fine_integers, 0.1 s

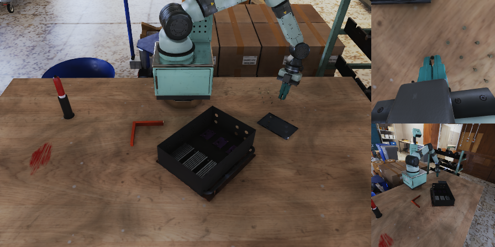R 51 466 38, 26 -18 -95, -59 -81 0, 6. Camera 1176 1 897, -74 1 -67, 1 100 0
5086,46562,3808,28647,-9292,4629,586

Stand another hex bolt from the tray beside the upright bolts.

4881,46575,2603,28543,-9360,4787,499
